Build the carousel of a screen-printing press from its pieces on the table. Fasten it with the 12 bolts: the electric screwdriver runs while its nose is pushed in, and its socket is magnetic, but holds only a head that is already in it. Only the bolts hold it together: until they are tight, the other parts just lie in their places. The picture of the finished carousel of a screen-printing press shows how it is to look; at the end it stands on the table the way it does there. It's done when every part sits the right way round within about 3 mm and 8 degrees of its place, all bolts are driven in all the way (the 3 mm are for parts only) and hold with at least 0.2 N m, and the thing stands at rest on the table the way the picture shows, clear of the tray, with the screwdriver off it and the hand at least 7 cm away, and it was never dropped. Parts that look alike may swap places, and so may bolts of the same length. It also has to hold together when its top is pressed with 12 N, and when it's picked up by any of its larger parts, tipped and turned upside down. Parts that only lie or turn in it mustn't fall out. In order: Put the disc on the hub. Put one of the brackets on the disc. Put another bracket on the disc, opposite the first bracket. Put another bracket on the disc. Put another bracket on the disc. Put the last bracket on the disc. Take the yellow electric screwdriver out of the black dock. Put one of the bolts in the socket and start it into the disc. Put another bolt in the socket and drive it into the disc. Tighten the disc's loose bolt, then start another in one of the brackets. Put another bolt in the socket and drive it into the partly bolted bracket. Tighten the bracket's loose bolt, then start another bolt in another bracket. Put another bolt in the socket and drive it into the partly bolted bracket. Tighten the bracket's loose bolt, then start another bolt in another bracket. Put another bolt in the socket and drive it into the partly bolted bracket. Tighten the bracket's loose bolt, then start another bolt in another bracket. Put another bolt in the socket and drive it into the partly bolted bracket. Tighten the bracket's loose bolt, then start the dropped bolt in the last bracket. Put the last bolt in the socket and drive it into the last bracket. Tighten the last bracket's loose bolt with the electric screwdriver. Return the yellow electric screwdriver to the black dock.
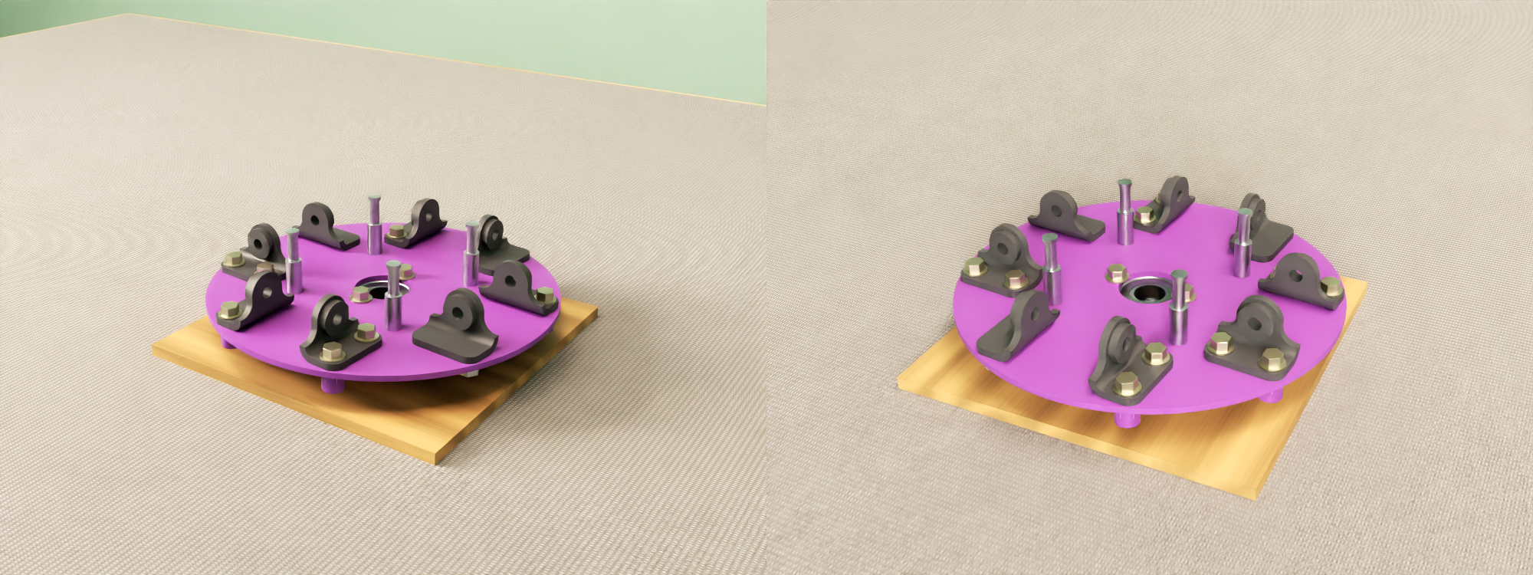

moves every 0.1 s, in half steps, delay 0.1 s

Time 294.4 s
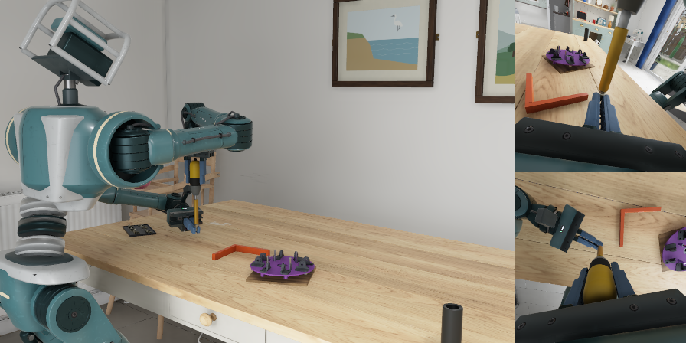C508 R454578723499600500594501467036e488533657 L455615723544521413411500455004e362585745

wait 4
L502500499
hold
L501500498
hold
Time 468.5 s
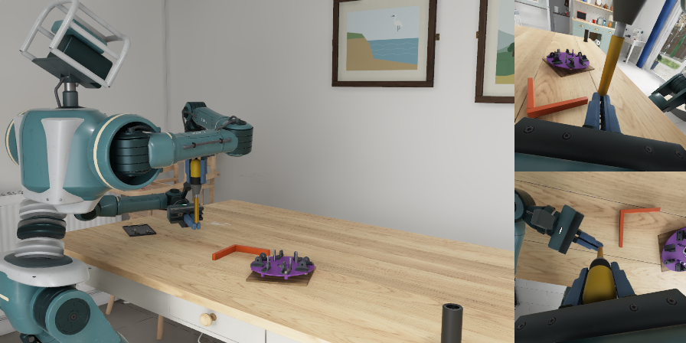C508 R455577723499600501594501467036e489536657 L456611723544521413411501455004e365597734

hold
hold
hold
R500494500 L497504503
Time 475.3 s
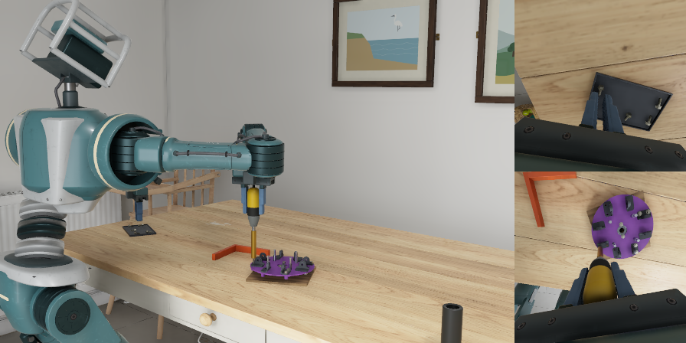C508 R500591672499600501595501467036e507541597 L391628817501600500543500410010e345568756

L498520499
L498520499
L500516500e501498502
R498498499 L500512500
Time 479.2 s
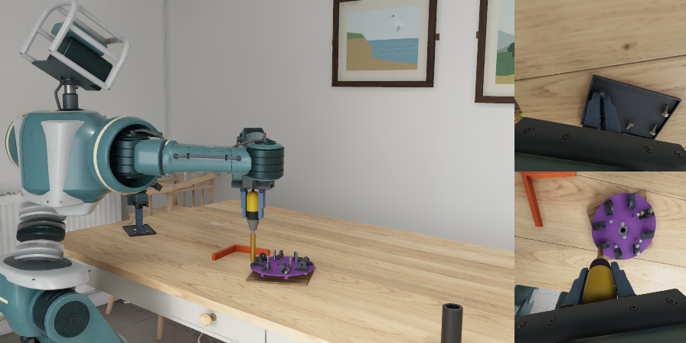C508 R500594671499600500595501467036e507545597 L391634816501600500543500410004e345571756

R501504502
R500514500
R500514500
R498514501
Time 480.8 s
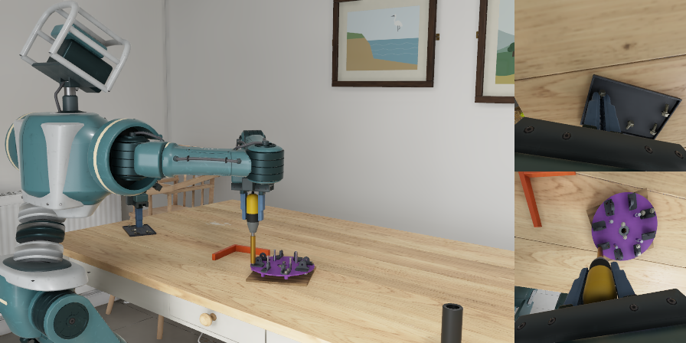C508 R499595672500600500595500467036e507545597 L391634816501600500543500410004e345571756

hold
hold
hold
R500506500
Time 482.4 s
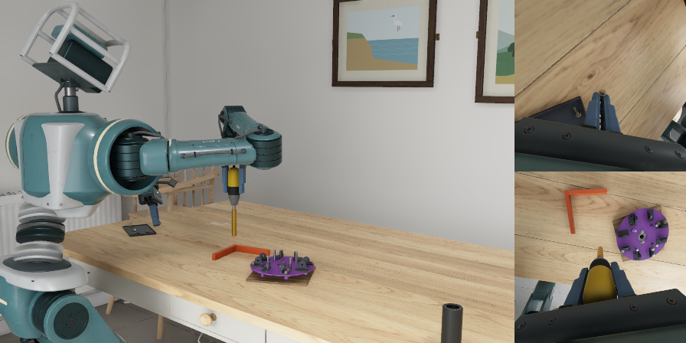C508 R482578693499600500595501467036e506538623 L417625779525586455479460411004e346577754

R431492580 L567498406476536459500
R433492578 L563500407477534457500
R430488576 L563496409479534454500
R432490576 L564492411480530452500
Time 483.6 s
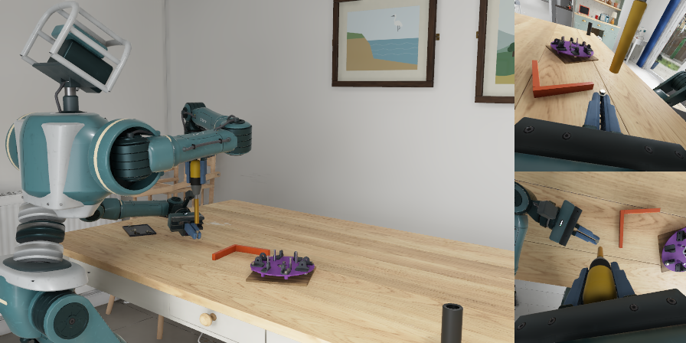C508 R455578724499600501595501467036e488535657 L457618725544520412411499455004e368598734

L503480495
hold
hold
hold
hold
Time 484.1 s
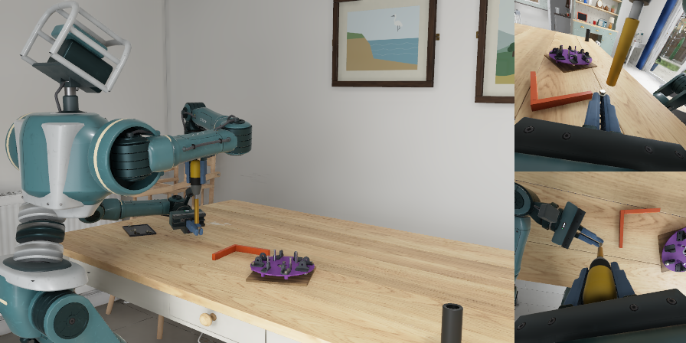C508 R455578724499600501595501467036e488535657 L457617725544520413411499455004e368598734

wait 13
L499496496
L496492495
L496492495
L496492495
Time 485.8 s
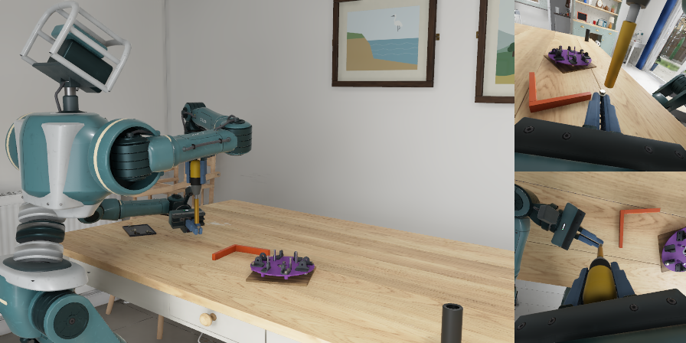C508 R455578724499600501595501467036e488535657 L457615724544520413411499455004e367599734

L496492495
L497492497
L497494497
L498496499
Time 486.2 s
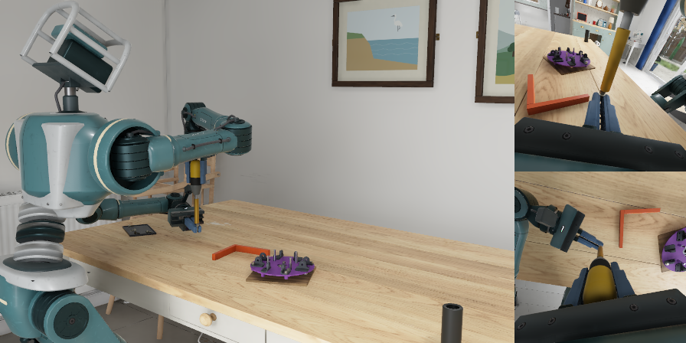C508 R455578724499600501595501467036e488535657 L456614723544520413411499455004e366599734

hold
hold
hold
hold
hold
hold
hold
L499500498
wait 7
L500498500
L500492500
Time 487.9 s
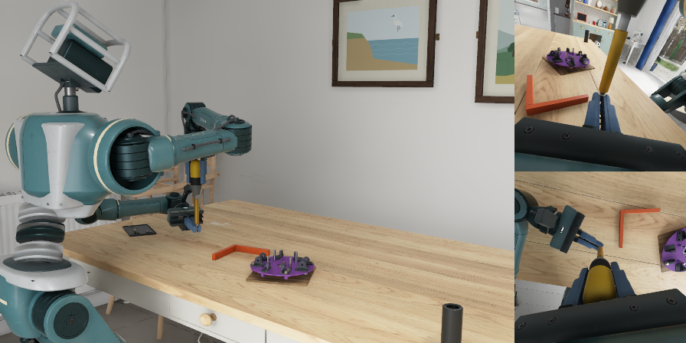C508 R455578724499600501595501467036e488535657 L456614723544520413411499455004e365599734

L500488500
L500484500
L500484500
hold
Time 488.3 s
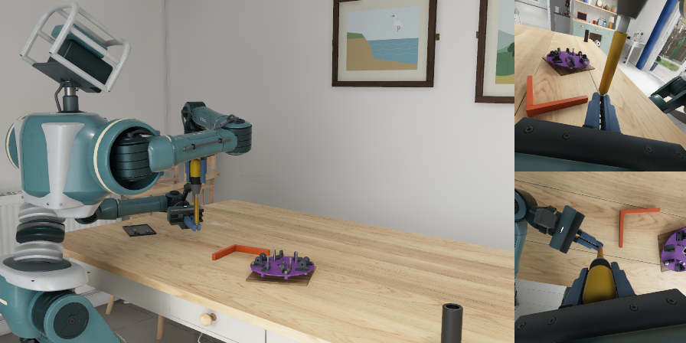C508 R455577724499600501595501467036e488535657 L456612723544521413411499455004e365599734

hold
hold
hold
hold
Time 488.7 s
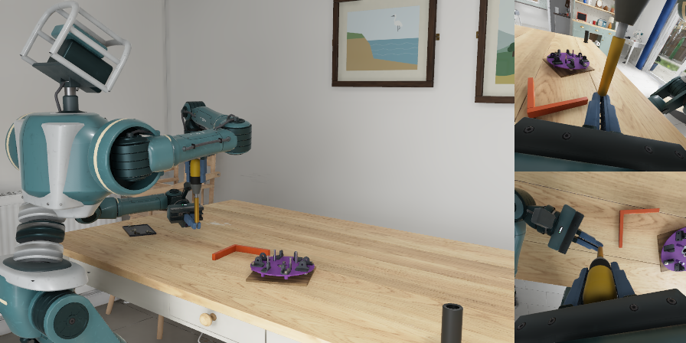C508 R455577724499600500595501467036e488535657 L456611723544520413411499455004e365599734

R500504500
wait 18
L500498500500500500514
hold
hold
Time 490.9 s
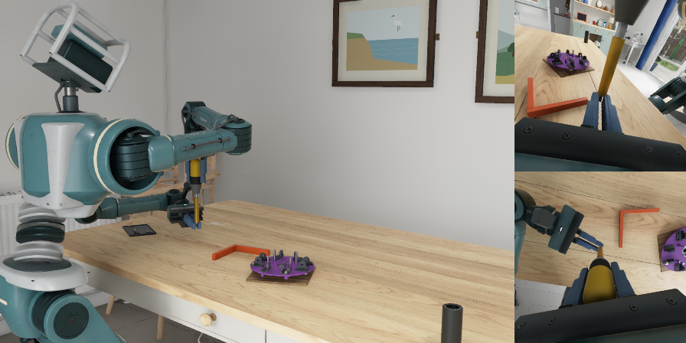C508 R455578724499600500595501467036e488535657 L456611723544520413411500455018e365599734

hold
R500492500 L497504505
R499478498 L488504518
R505470490 L482506532504502499492
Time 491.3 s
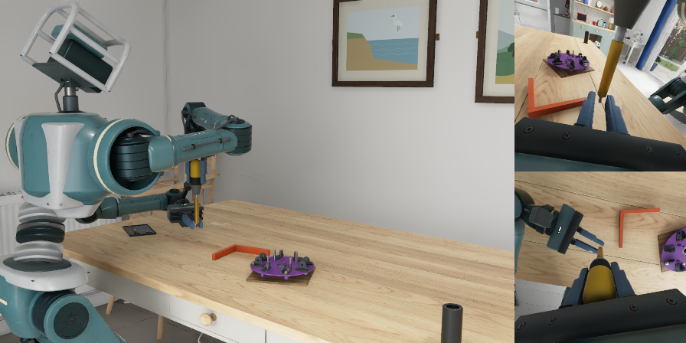C508 R455576723499600501595501467036e488534657 L455611725544520413411499455018e365599735

R527478469 L476510540513504496500
R552490448e542494444 L471514546524508491500
R566498433 L463518554542514486500
R572502425 L456522563553518483500
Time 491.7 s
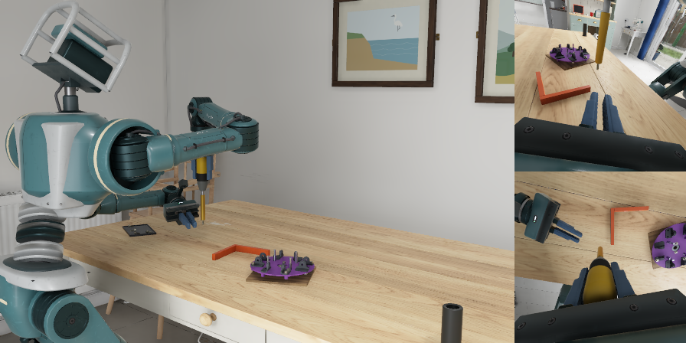C508 R464574714499600501594501467036e495533647 L449614734541533415409513461010e363594740

R574508423 L446520567557522482500
R576508422 L445520568557524482500
R573510421 L448520565558528483500
R572510419 L450520564556532486500
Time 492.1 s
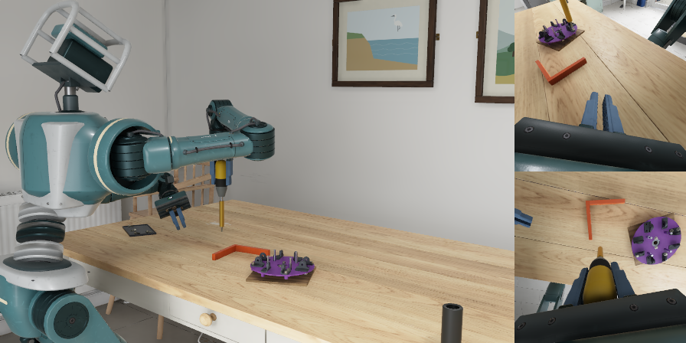C508 R482576695499600501595501467036e504536627 L437619750532564431408538493010e356589746

R569508422 L450518566555534488500
R569508422 L448520571554536491500
R566508425 L448520573550538494500
R566512427 L448520573549540496500
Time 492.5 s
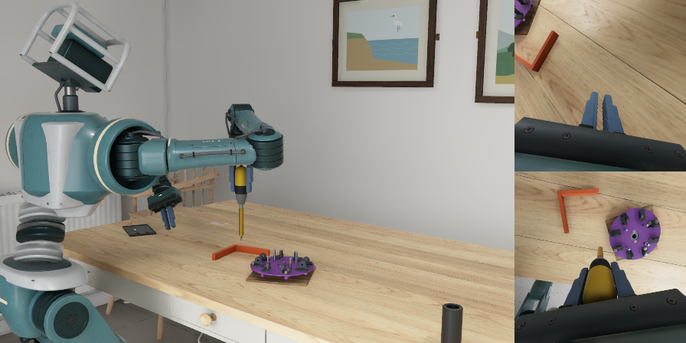C508 R495578680499600501595501467036e507539608 L427623763522583450413540528010e350583750

R564516432 L449516571548544499500
R551526444 L449514571549546503500
R527540471 L450514573545546506500
R509546495 L451514570542546509500
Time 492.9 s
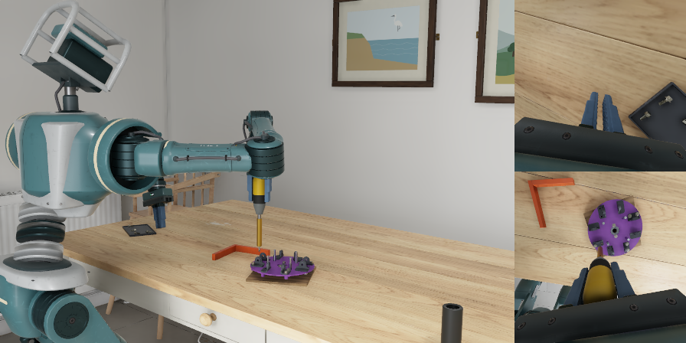C508 R505586669499600501595501467036e507542595 L415627779507598479431520570010e346578753

R501538502 L456514563538542510500
R500524500 L463510552531534508500
L473506537521524507500
L485504521512514505500
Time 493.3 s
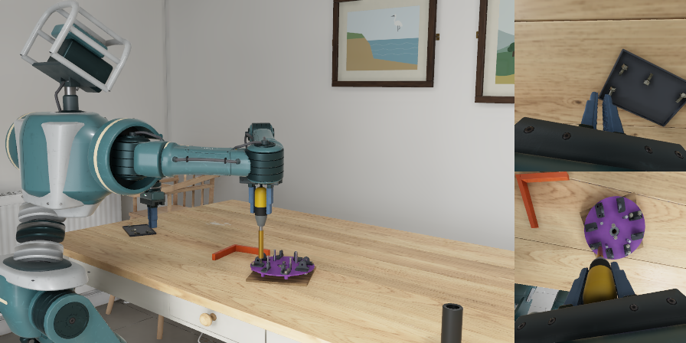C508 R505590669499600501595501467036e507544594 L408629789500600497447502585010e342576754

L493502510507506502500
hold
hold
hold
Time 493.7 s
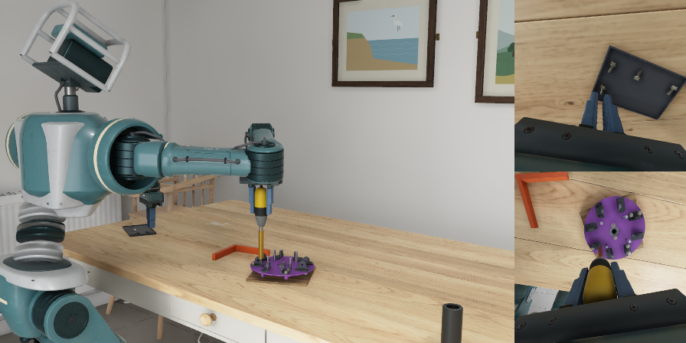C508 R505590669499600501595501467036e507544594 L407629790499600500450499586010e341575754

hold
hold
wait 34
L500502500
R501500502 L498510501
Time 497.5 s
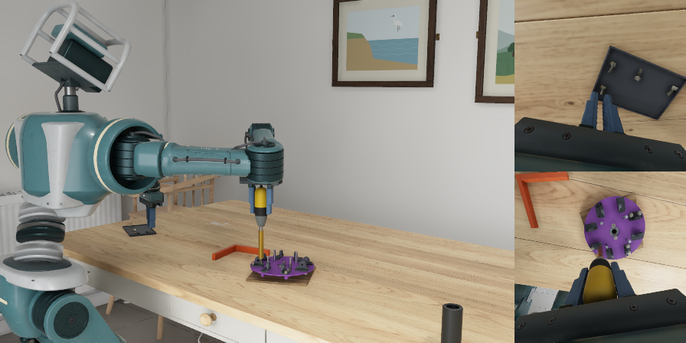C508 R505590669499600501595501467036e507544594 L407629790499600500450499586010e341575754

R501502502 L497518503
R501502502 L497518503
R501500502 L498512501
L499508498
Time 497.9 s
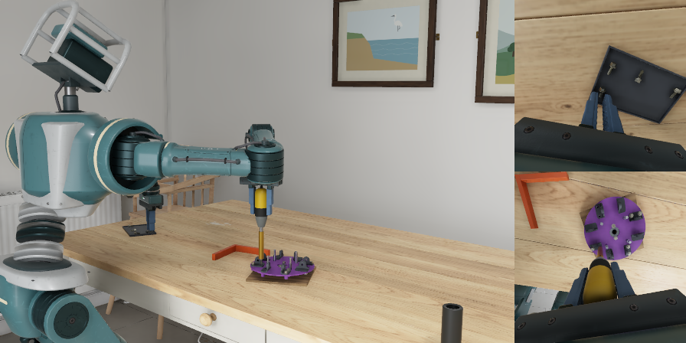C508 R505591670499600501595501467036e507545595 L406632790499600500450499586010e341576754

L498508501
R498498501 L497506503
L497504505
R498500501 L499506504
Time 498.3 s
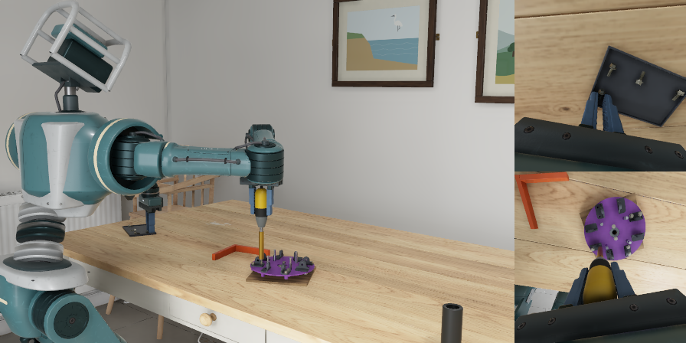C508 R505591670499600501595501467036e507545595 L406633791499600500450499586010e341577754

L499510504
hold
R501498502 L499510504500500500489
hold
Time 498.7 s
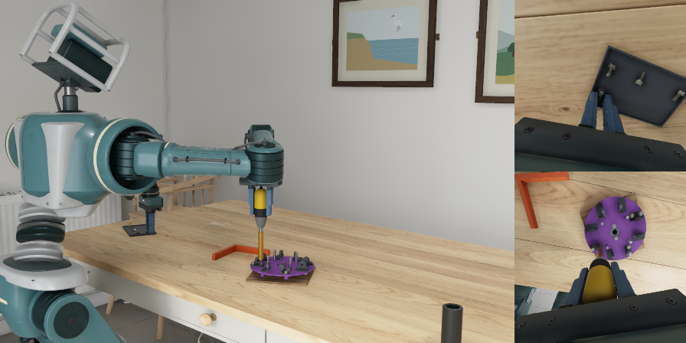C508 R505591670499600501595501467036e507545595 L406633791499600499450500587011e341577754

hold
hold
hold
hold
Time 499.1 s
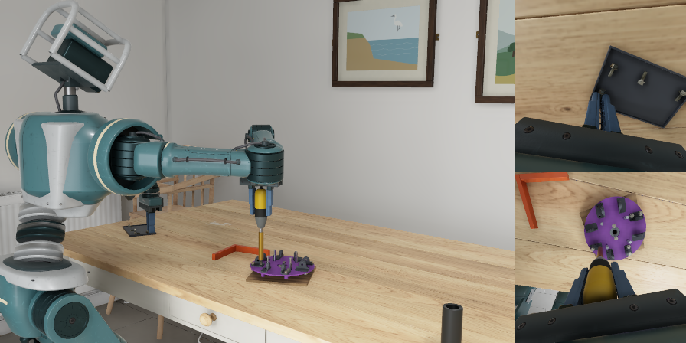C508 R505591670499600501595501467036e507545595 L406634791499600499450501587004e342577754

hold
hold
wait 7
R501500502
R501504502
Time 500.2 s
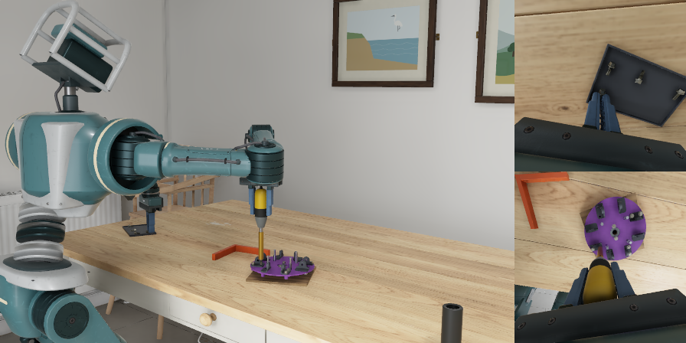C508 R505591670499600501595501467036e507545595 L406634791499600500450500586004e342577754

R501506502
R500506500
R498504501
R498504501
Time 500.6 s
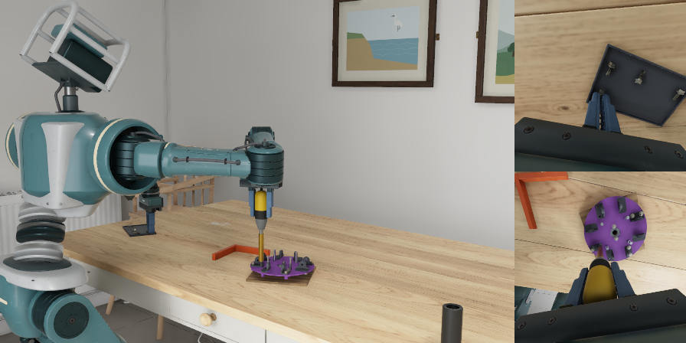C508 R505593670499600501595501467036e507545595 L406634791499600500450500586004e342577754

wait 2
R501498502
hold
Re500510500
hold
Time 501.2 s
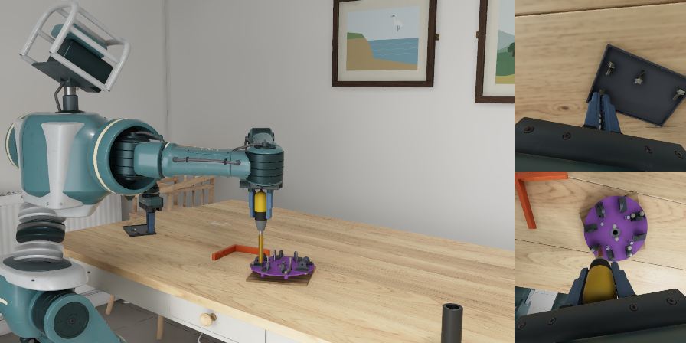C508 R505593670499600501595501467036e507546595 L406634791499600500450500586004e342577754

hold
hold
R500498500
R502500499
hold
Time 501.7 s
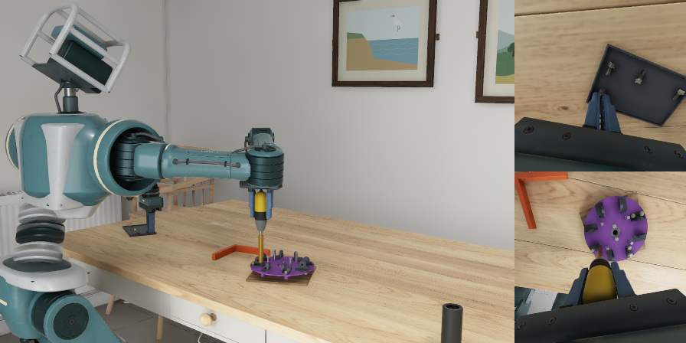C508 R505593670499600501595501467036e507547595 L406634791499600500450500586004e342577754

hold
hold
hold
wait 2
R501500502
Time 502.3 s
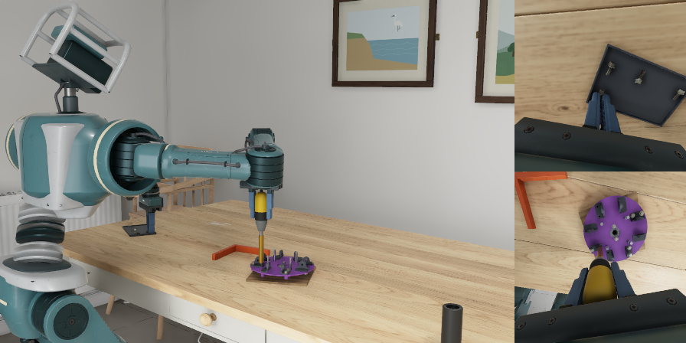C508 R505593670499600501595501467036e507547595 L406634791499600500450500586004e342577754

R500508500
R498512501
R500512500
R500512500
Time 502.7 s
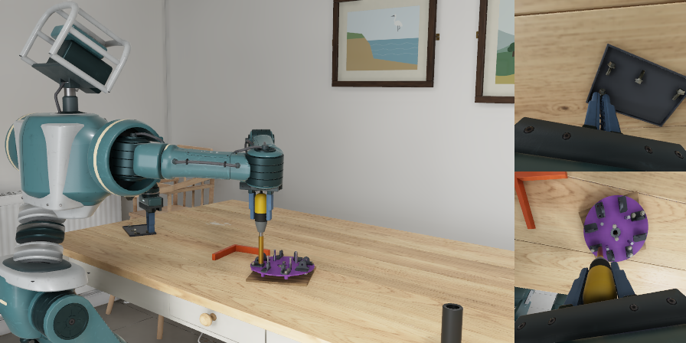C508 R505594670499600501595501467036e507547595 L406634791499600500450500586004e342577754

hold
R500510500
hold
hold
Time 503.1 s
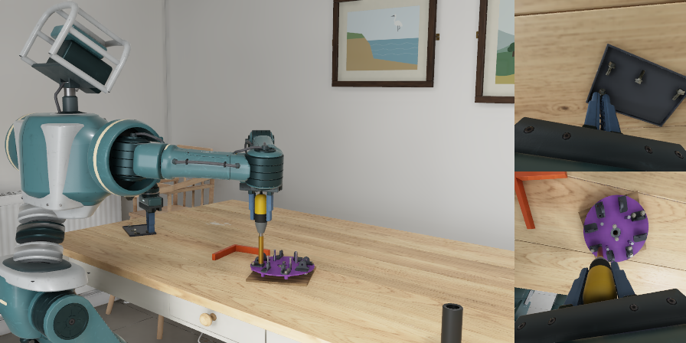C508 R505595670499600501595501467036e507547595 L406634791499600500450500586004e342577754

hold
hold
hold
hold
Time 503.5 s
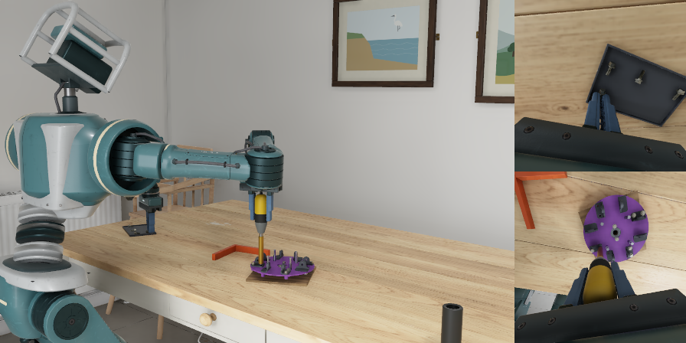C508 R505595670499600501595501467036e507547595 L406634791499600500450500586004e342577754

hold
hold
hold
R500510500
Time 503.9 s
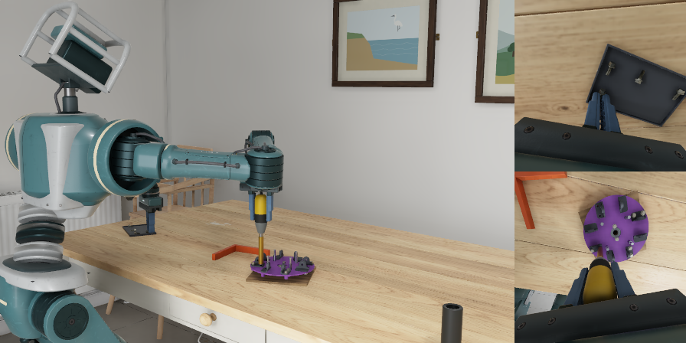C508 R505595670499600501595501467036e507547595 L406634791499600500450500586004e342577754

R500512500
hold
R502512499
R502512499
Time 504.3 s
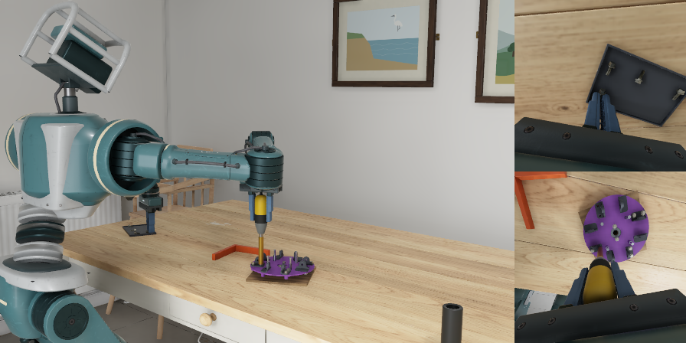C508 R505595670499600501595501467036e507548594 L406634791499600500450500586004e342577754

R500514500
hold
hold
R502514499
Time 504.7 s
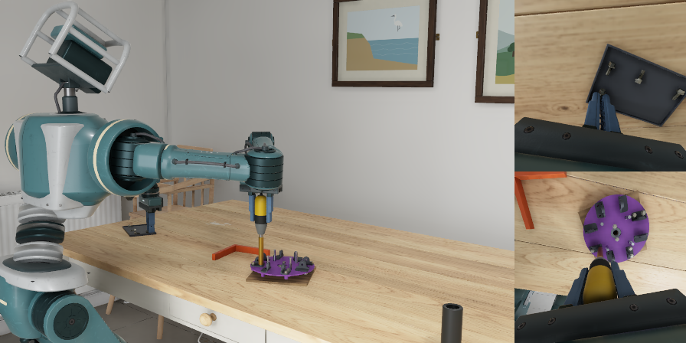C508 R505596670499600501595501467036e507548594 L406634791499600500450500586004e342577754

hold
hold
R500514500
hold
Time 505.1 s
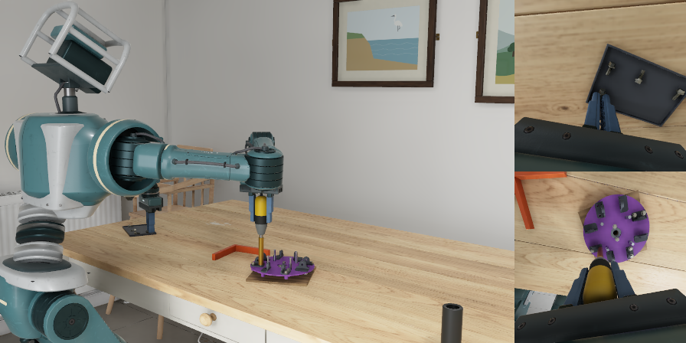C508 R505596670499600501595501467036e507548594 L406634791499600500450500586004e342577754

R500514500
hold
hold
R500514500
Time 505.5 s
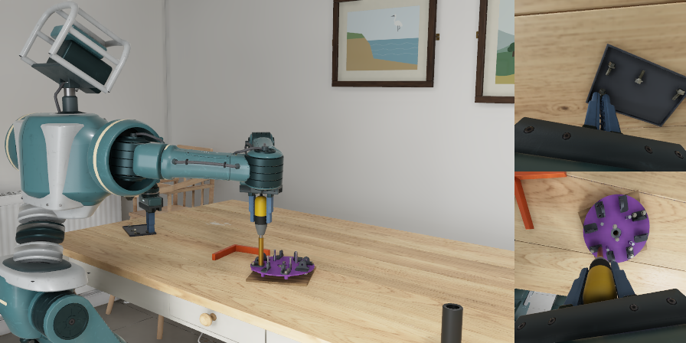C508 R505596670499600501595501467036e507548594 L406634791499600500450500586004e342577754

hold
R500514500
hold
R502514499
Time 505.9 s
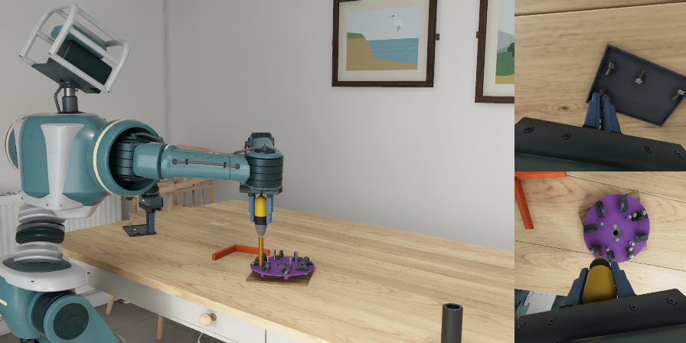C508 R505596670499600501595501467036e507548594 L406634791499600500450500586004e342577754

hold
R502514499
hold
hold
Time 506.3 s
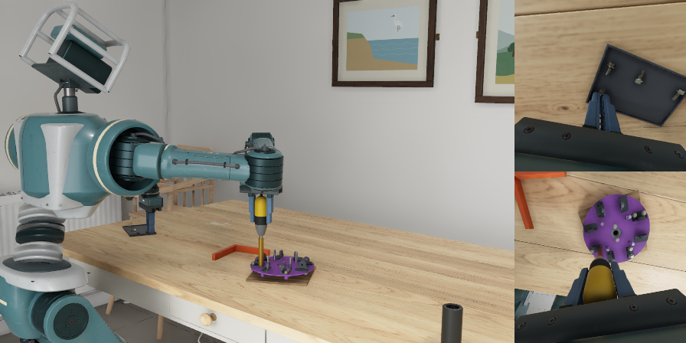C508 R505596670499600501595501467036e507548594 L406634791499600500450500586004e342577754

hold
Re495552504
hold
R502504499
R501492502
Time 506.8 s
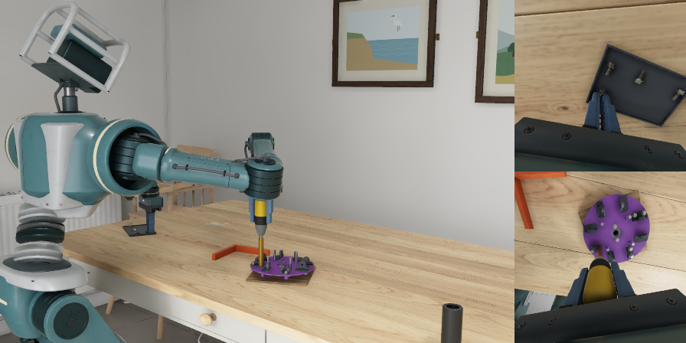C508 R505596670499600501595501468036e506554595 L406634791499600500450500586004e342577754

R499482502
R495476504
R485476506
R477488509
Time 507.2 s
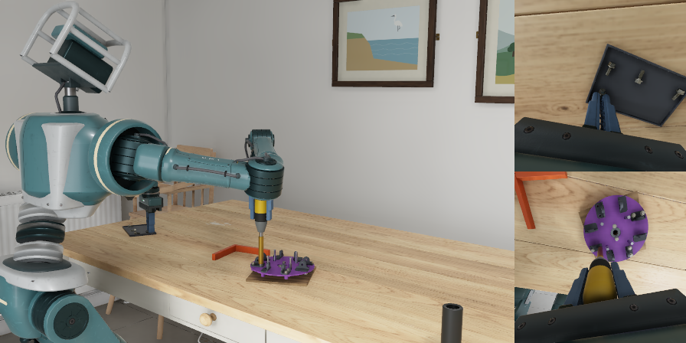C508 R505592670499600501594501467036e506553597 L406634791499600500450500586004e342577754

R477498509
R477502507
hold
R494500502
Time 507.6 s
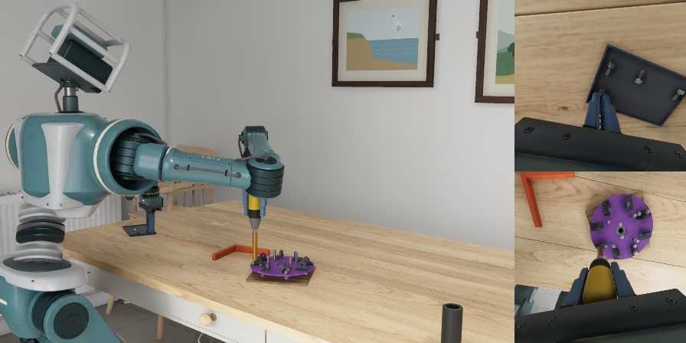C508 R500592671499600501595501467036e506553598 L406634791499600500450500586004e342577754

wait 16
R501500502
hold
R501502504
hold
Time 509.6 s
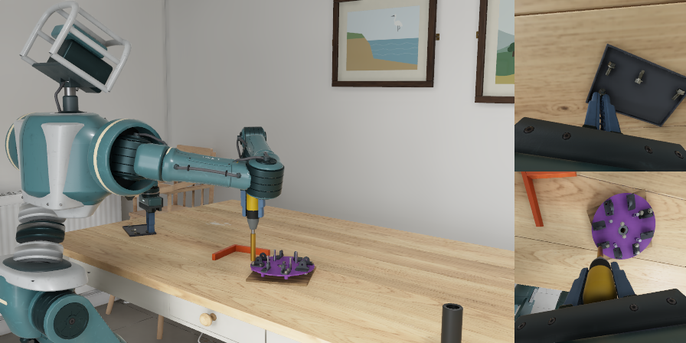C508 R500593672499600501595501467036e506553598 L406634791499600500450500586004e342577754

hold
R500498500
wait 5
R501500502
R501506502
R500510500
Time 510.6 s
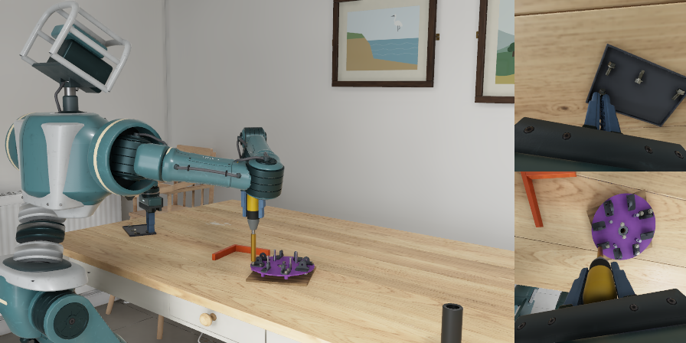C508 R500593672499600501595501467036e506554598 L406634791499600500450500586004e342577754

R500512500
R500514500
R500514500
hold
